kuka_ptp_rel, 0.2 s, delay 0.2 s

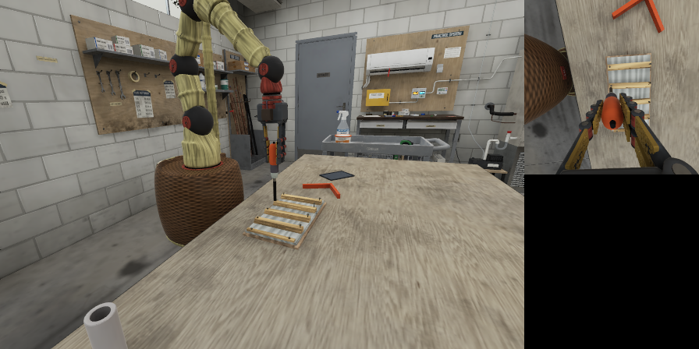R joints 12 -13 30 117 0 45 82, 410 -79 957, 2 0 -100, 100 -8 2, 33. Torso joints 141. Base. Camera 712 -817 1141, -41 86 -29, 91 42 -3

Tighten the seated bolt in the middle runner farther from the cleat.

PTP_REL {A1 0.20, A2 -0.14, A3 -0.30, A4 -0.15, A5 0.00, A6 0.59, A7 -0.20}
GRIP(24.0)
